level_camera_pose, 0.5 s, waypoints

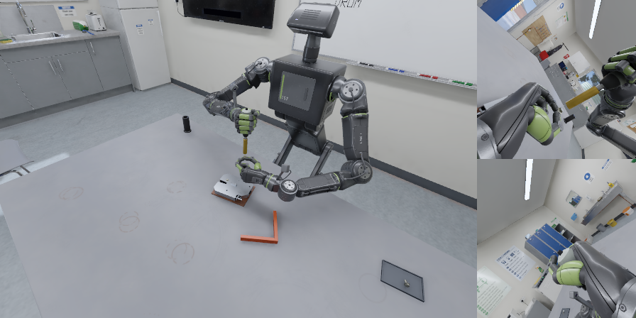R 88 356 659, 84 -15 -52, -54 -17 -83, 0, tips 36 64 103, 19 35 73, 5 33 73, -9 30 68, -20 30 64. L 32 551 698, -33 -11 94, 94 0 33, 0, tips 18 -38 105, 19 -52 107, 7 -45 62, -10 -43 56, -22 -42 51. Base. Camera 714, 1 63 78, 100 -2 0
R522589415584485448446483417000t500500500i500500500m500500500r500500500l500500500 L508638424467489594594500533000t500500500i500500500m500500500r500500500l500500500 B500500500

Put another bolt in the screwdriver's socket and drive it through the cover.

R523592413582487445443484419000t498510494i502507478m500508481r501513482l498509483 Lt501492497i503511491l501500500
